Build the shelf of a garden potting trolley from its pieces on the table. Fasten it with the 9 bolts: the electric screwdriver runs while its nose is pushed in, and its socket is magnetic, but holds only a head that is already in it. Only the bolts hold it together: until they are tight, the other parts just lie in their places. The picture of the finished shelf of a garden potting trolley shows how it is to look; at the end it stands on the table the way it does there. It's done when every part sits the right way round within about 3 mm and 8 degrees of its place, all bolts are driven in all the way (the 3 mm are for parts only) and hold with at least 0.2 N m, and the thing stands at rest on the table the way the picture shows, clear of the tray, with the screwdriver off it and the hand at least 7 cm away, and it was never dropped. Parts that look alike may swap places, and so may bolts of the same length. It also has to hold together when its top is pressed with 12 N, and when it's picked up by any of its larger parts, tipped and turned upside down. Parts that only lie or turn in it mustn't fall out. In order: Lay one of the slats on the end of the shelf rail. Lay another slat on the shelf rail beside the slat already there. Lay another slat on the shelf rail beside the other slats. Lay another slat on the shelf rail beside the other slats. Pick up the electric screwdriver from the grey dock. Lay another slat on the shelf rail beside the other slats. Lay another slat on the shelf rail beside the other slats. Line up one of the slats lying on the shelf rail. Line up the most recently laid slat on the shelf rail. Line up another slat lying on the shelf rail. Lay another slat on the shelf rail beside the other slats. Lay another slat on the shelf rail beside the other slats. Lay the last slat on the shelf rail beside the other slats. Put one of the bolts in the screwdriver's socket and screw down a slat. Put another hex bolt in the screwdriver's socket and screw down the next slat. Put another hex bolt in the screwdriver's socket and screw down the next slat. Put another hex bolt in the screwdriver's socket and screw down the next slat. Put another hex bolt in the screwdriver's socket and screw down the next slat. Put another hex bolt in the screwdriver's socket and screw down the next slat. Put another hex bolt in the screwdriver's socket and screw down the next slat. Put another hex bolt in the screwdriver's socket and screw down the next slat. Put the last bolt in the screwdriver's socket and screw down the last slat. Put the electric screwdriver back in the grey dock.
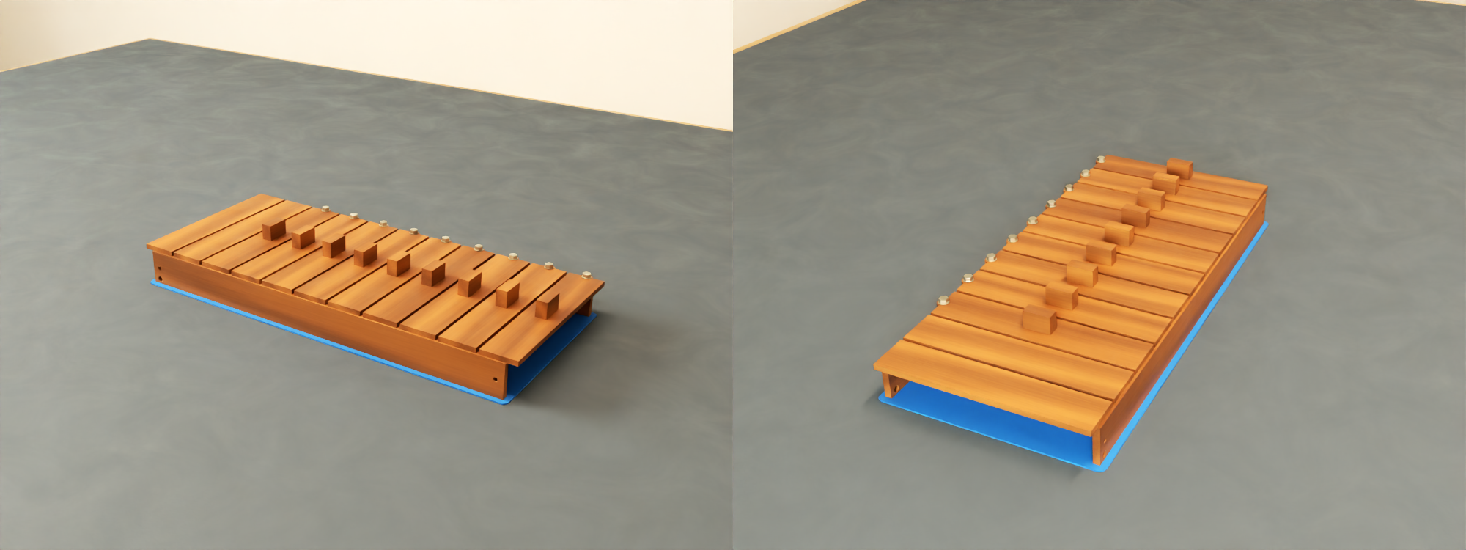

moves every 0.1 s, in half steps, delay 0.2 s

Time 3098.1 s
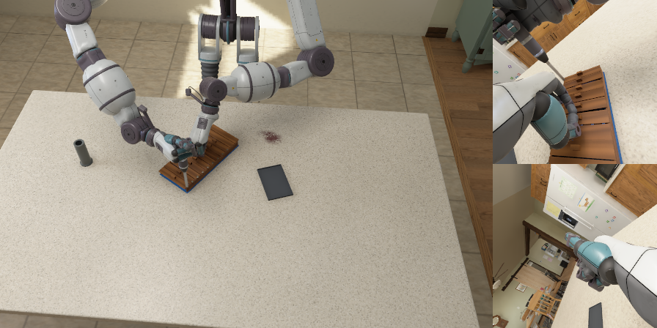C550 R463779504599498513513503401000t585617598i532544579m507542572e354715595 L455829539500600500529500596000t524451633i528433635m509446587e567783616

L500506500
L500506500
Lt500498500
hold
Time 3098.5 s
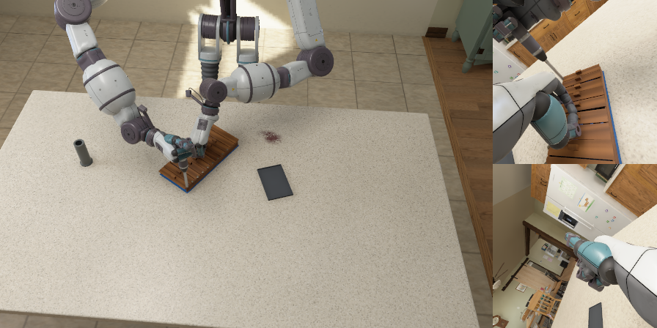C550 R463779504599498513513503401000t585617598i532544579m507542572e354715595 L455830538500600500529500596000t524451633i528434634m509446587e566783616

hold
hold
hold
hold
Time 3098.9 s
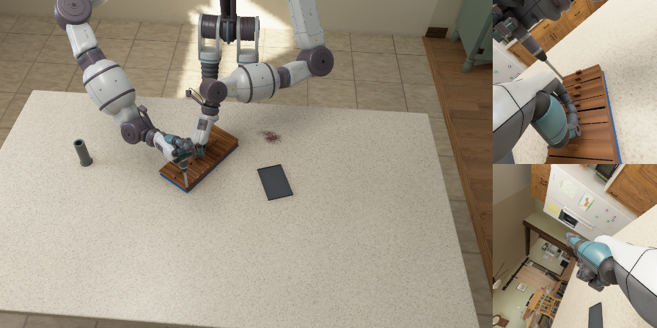C550 R463779504599498513513503401000t585617598i532544579m507542572e354715595 L455830538500600500529500596000t524450633i528434634m509446587e566783616

hold
hold
hold
hold
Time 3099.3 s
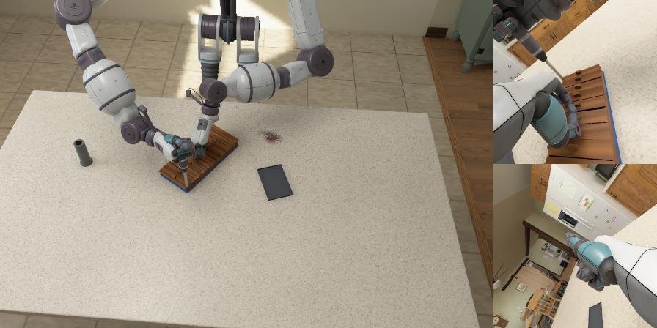C550 R463779504599498513513503401000t585617598i532544579m507542572e354715595 L455830538500600500529500596000t524450633i528434634m509446587e566783616

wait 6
R500500500
R500494498
R500488498500500500500
R500480500
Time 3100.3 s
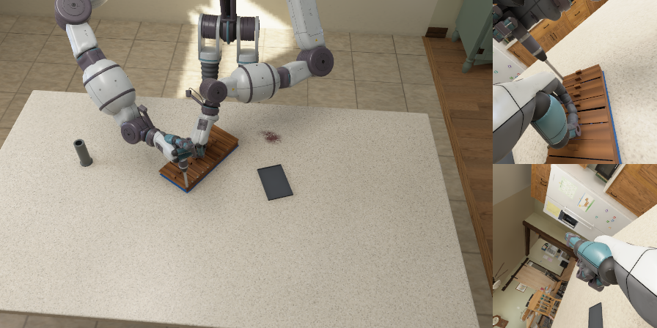C550 R463779504599498513513503401000t585617598i532544579m507542572e353715595 L455830538500600500529500596000t524450633i528434634m509446587e566783616

R500462500 L500502500
R500452500500500502500 L500498500
R498454498 L500488500t500500499i500499500m500500501e503492490
R500466500 L500478500t500503500i499496500m500500503
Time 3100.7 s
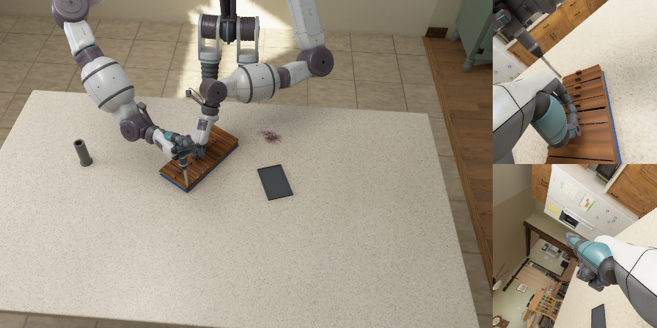C550 R463774504599497513513503401000t585617598i532544579m507542572e352712596 L455830538500600500529500596000t524450633i528434635m509446587e566784616

R500484502 L500468502t500506500i499494500m500500506
L500462502t500506500i499494500m500501504
R500498500 L500464500m500500503
L500476500
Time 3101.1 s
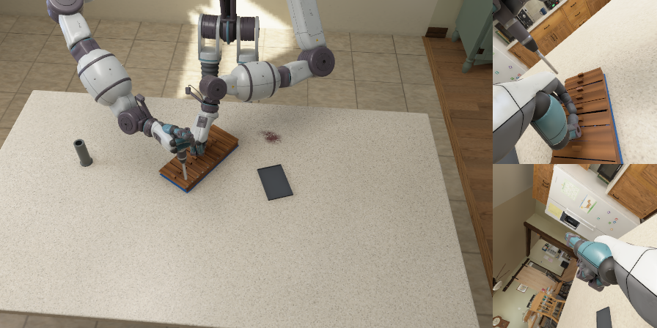C550 R463767504599498513513503401000t585617598i532544579m507542572e349707597 L455825538500600500529500596000t524453633i527430635m509446590e567782614

L500488500
hold
hold
L500502502
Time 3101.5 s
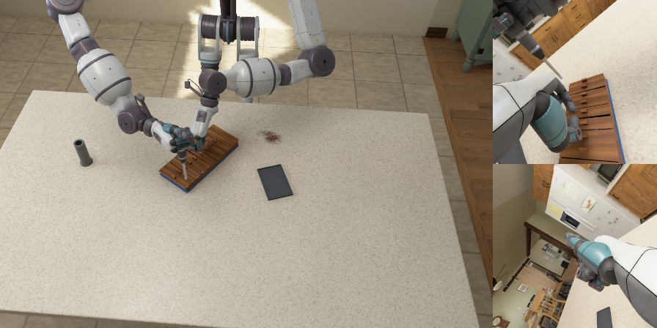C550 R463766504599498513513503401000t585617598i532544579m507542572e349707597 L455819538500600500529500596000t524457633i527426635m509446593e567781613

hold
hold
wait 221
R500496500 L500494500
R500480500e498482498 L502472500
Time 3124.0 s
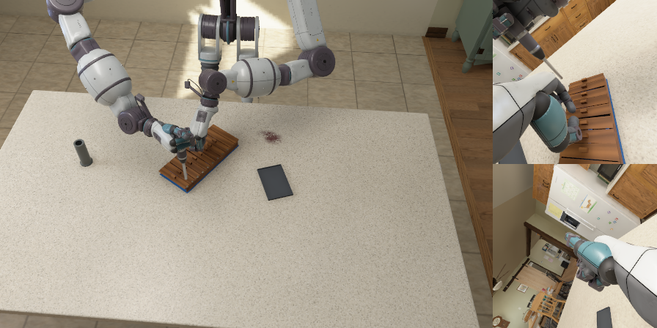C550 R463767504599498513513503401000t585617598i532544579m507542572e349707597 L455819538500600500529500596000t524457633i527426635m509446593e567781613

R498460500 L512452499
R492438501498502502500 L538446497
R480432506500508502500 L566456496e558474497
R453446510500518502500 L582458495
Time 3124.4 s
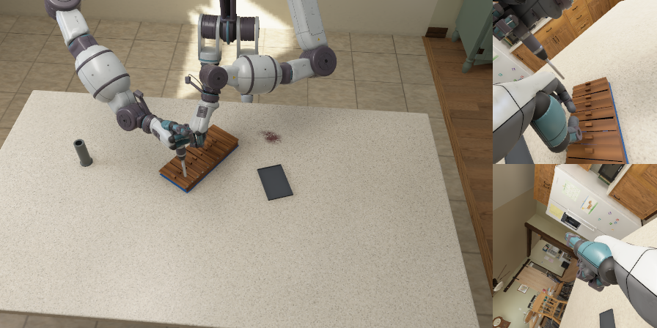C550 R462761504599497513513503401000t585617598i532544579m507542572e348704597 L457812538500600500529500596000t524457633i527426635m509446593e568780611

R423472515500526502500e430506574 L588460495
R401490518500532502500 L586462493
R395494519498536500500e430532596 L586460493
R395500519500536500500 L588464493
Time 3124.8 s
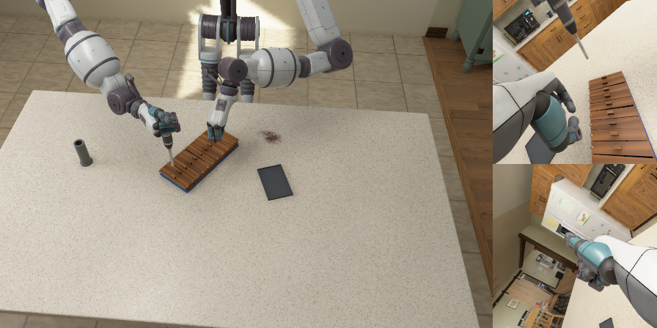C550 R450752505600498497497504400000t585617598i532544579m507542572e336702608 L475804537500600500529500596000t524457633i527426635m509446593e582774613

R399500519500536500500 L590464492
R399496519498538502500e457512582 L592462490e572450520
R399500519500538502500 L590466492
R399500517500538500500 L580468493
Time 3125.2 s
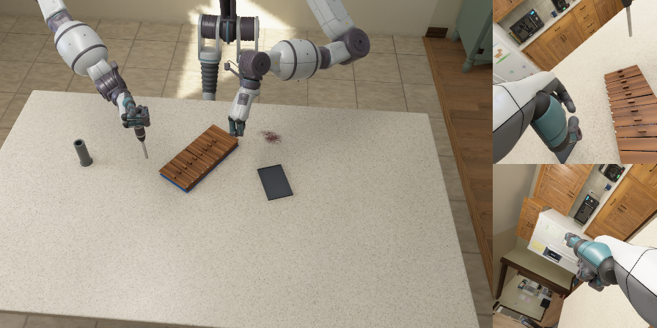C550 R427752508595498470470504405000t585617598i532544579m507542572e323708629 L494795535500600500529500596000t524457633i527426635m509446593e598766617

R399504517500536500500e474488552 L566474494
R399502517500536500500 L552478494
R399500517500538500500 L540482495
R401500516500538500500 L528488498
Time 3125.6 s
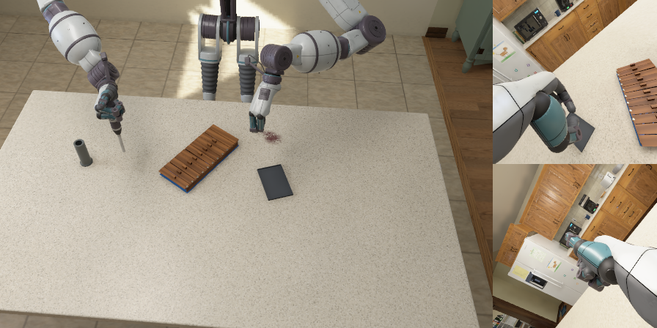C550 R404752511583498445445504417000t585617598i532544579m507542572e315707644 L510789534500600500529500596000t524457633i527426635m509446593e612756622

R403498516500538500500e489486535 L516492501
R403498514500538500500 L508496499
R403498512500538502500
R405508514500538502500
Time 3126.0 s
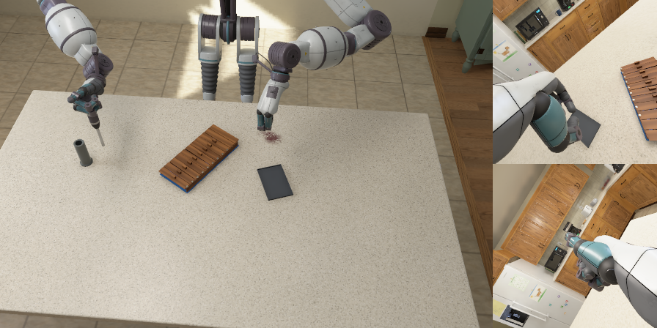C550 R381752514565498424424504435000t585617598i532544579m507542572e312704654 L516786533500600500529500596000t524457633i527426635m509446593e616752624

R405504512500538500500
R415504511500534500500 L500498500
R430508508500528500500e500496500
R462516503500518500500
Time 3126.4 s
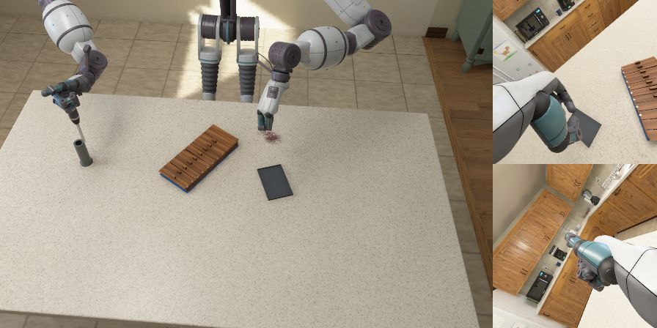C550 R359753516542498409409504458000t585617598i532544579m507542572e310703660 L516786533500600500529500596000t524457633i527426635m509446593e617752624

R490516499
R500514498
hold
R502498500
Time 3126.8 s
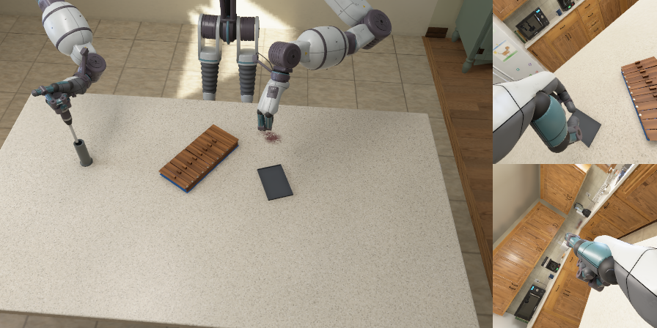C550 R351756517532498405405504468000t585617598i532544579m507542572e310703659 L516787533500600500529500596000t524457633i527426635m509446593e616752625

hold
R502500500504500500500
hold
R500498500
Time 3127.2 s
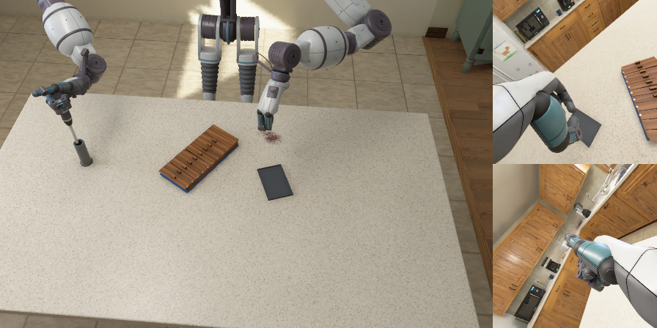C550 R351757517532498405405504468000t585617598i532544579m507542572e310704659 L516786533500600500529500596000t524457633i527426635m509446593e616752624

hold
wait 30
R502500502
R504504506
R504510506
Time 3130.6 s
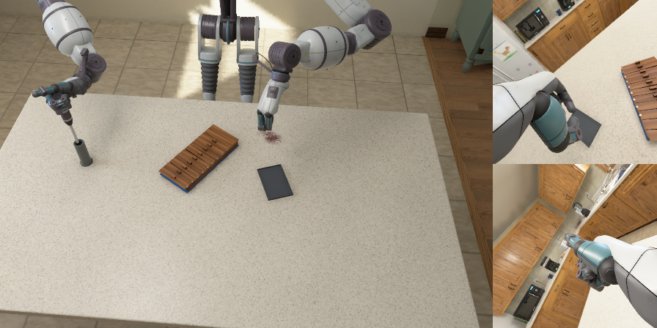C550 R351757517532499405405505468000t585617598i532544579m507542572e310704659 L516786533500600500529500596000t524457633i527426635m509446593e616752624

R504518502
R502524500
R500530500
R498534500
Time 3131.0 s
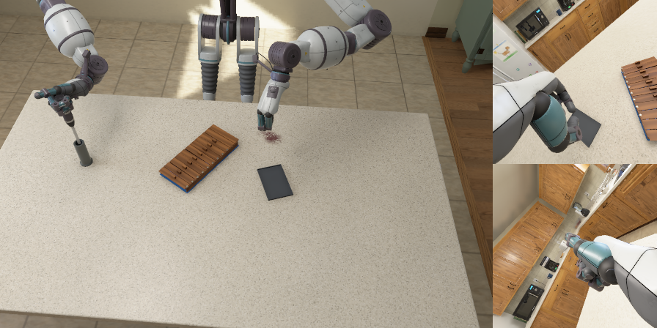C550 R352760518532499405405505468000t585617598i532544579m507542572e311705658 L516786533500600500529500596000t524457633i527426635m509446593e616752624

R500540500
R502544500
R502548500
R500548500e510518477
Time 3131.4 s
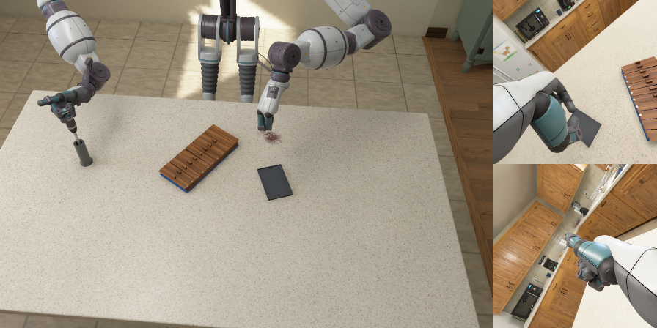C550 R352768518532498405406505468000t585617598i532544579m507542572e312708656 L516786533500600500529500596000t524457633i527426635m509446593e616752624

R500544500
R500536502
R500524502
R500512502
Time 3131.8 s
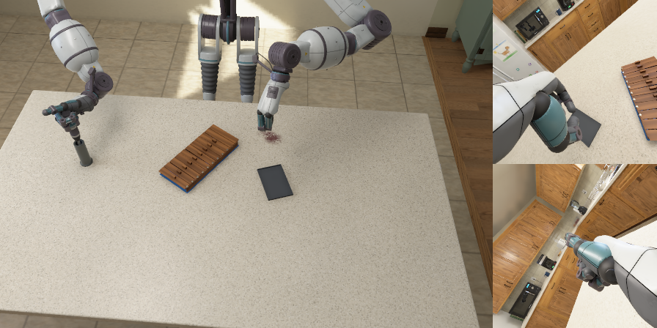C550 R352778518532498405405505468000t585617598i532544579m507542572e314712651 L516787533500600500529500596000t524457633i527426635m509446593e617752624

hold
hold
hold
hold
hold
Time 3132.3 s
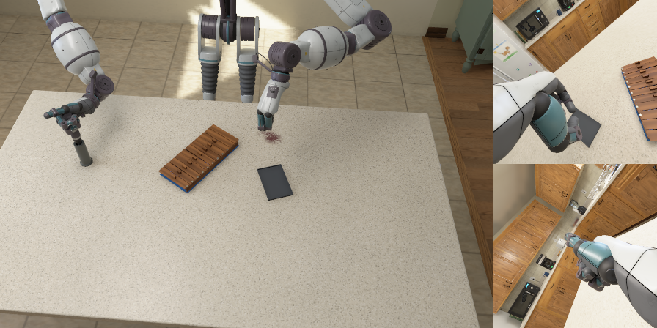C550 R352781518532498405405505468000t585617598i532544579m507542572e315714650 L516786533500600500529500596000t524457633i527426635m509446593e617752624

hold
R500502500
R500506500
R500508500
R500508500
R502510500
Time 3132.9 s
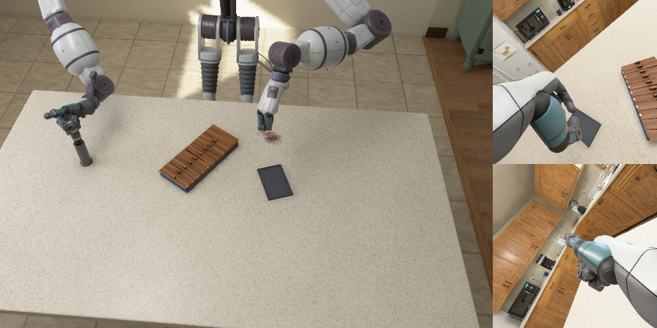C550 R352782518532498405405505468000t585617598i532544579m507542572e315714650 L516786533500600500529500596000t524457633i527426635m509446593e617752624

R502512502
R502512502
R500510500
R500508500
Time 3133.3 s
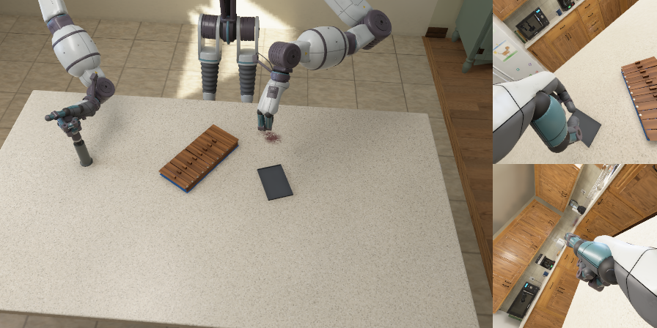C550 R352784518532499405405505468000t585617598i532544579m507542572e315716649 L516786533500600500529500596000t524457633i527426635m509446593e617752624

R502496500
R502496500
hold
hold
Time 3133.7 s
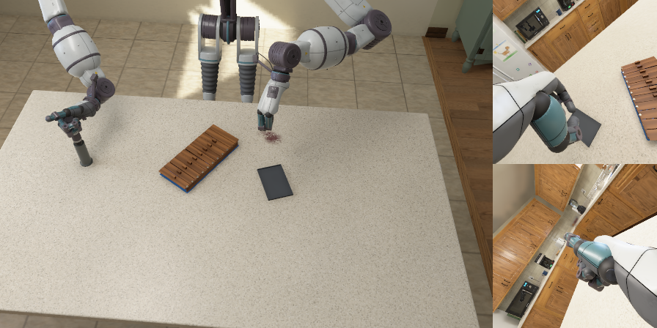C550 R352785518532499405405505468000t585617598i532544579m507543572e316716649 L516787533500600500529500596000t524457633i527426635m509446593e617752624

hold
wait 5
R502500500500500500500i500502495m501502495
R502500498i500504507m501503509
Ri500520533m500516540
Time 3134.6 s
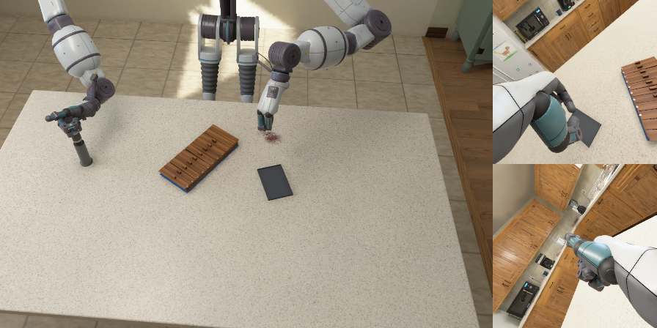C550 R352785518532499405406505468000t585617598i532544579m507542572e316716649 L516786533500600500529500596000t524457633i527426635m509446593e617752624

Ri501547547m500548561
Ri502549538m500560552
Ri502536517m500543522
Ri500516505m500518506
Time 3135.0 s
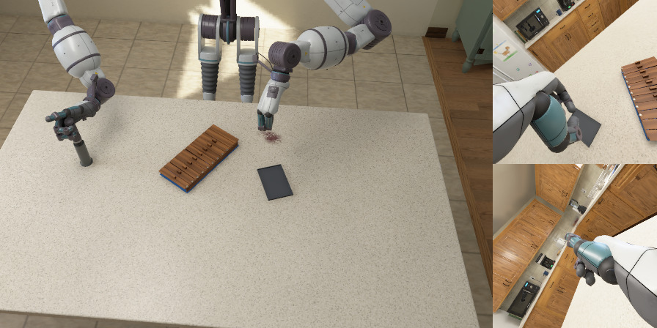C550 R352785518532499405406505467000t584618598i532573621m507570624e316716649 L516786533500600500529500596000t524457633i527426635m509446593e617752624

Ri500507501m500508502
hold
Rm500504500
hold
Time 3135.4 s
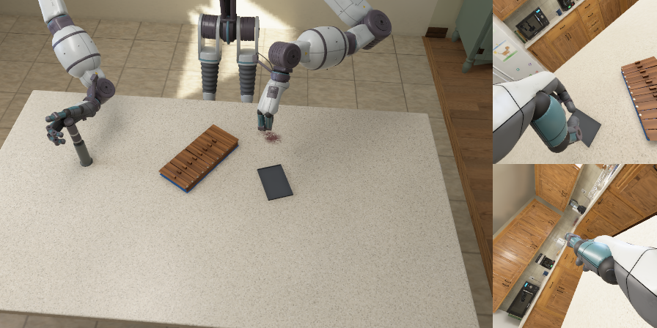C550 R352785518532499405405505468000t584618598i533600630m507603638e316716649 L516786533500600500529500596000t524457633i527426635m509446593e617752624

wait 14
R499500508
R499500516
R500500522
R500500522
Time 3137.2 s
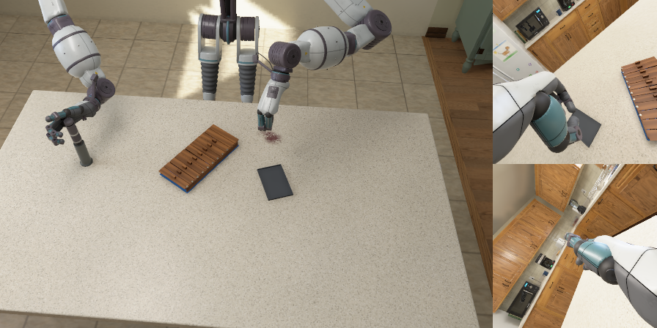C550 R352785518532499405405505468000t584618598i533601630m507605637e315716649 L516786533500600500529500596000t524457633i527426635m509446593e617752624

R496500522
R492500523
R486500525
R478502530
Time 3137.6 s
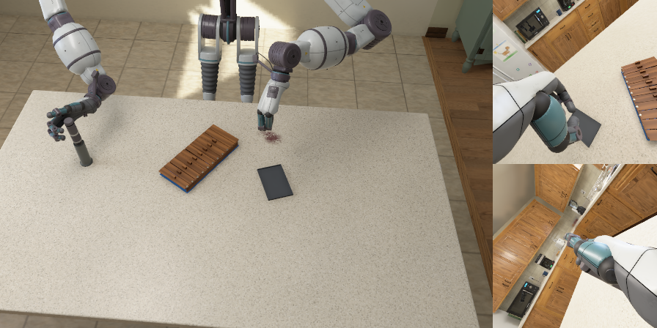C550 R352785523532499405405505468000t584618598i533601630m507605637e314715653 L516786533500600500529500596000t524457633i527426635m509446593e617752624

R471502539
R470500547
R468500553
R471500559
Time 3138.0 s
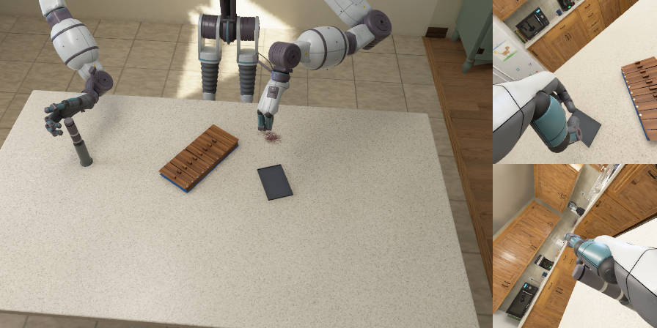C550 R348785530532499405405505468000t584618598i533601630m507605637e312713658 L516786533500600500529500596000t524457633i527426635m509446593e617752624

R473500557
R476500550
R483500538
R488502523
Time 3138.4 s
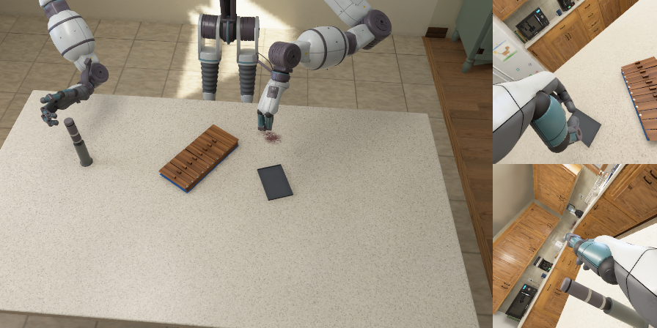C550 R341785542532499405405505468000t584618598i533601630m507605637e309709668 L516786533500600500529500596000t524457633i527426635m509446593e617752624

R495500510
R498500502
hold
hold
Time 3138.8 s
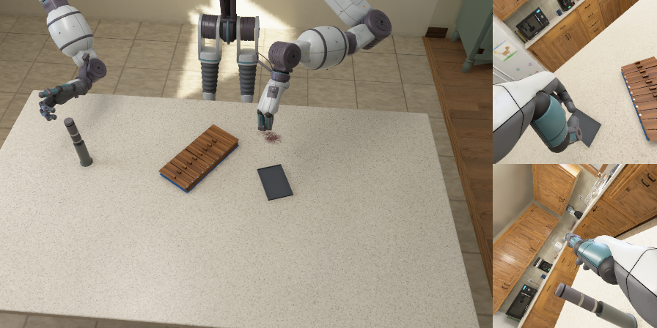C550 R338785548532499405405505468000t584618598i533601630m507605637e308707673 L516786533500600500529500596000t524457633i527426635m509446593e617752624

hold
hold
hold
hold
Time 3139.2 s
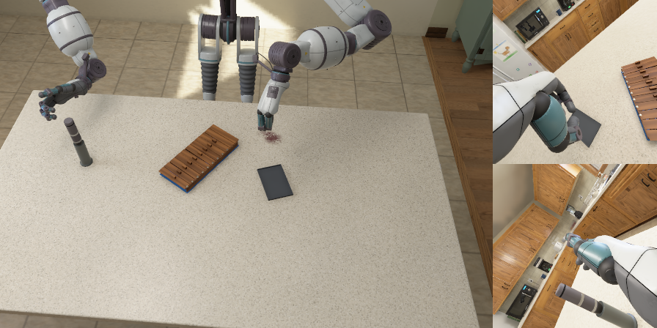C550 R338785548532499405405505468000t584618598i533601630m507605637e308707673 L516786533500600500529500596000t524457633i527426635m509446593e617752624

hold
hold
hold
hold
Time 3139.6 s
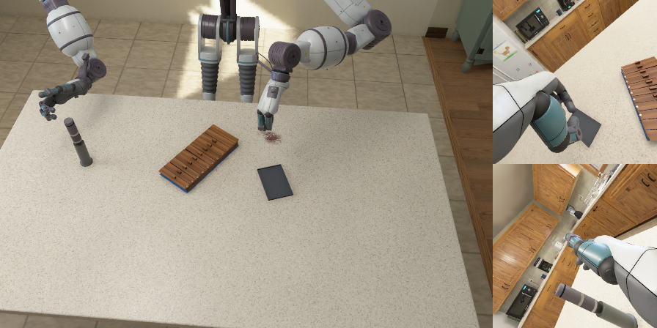C550 R338785548532499405405505468000t584618598i533601630m507605637e308707673 L516786533500600500529500596000t524457633i527426635m509446593e617752624

done
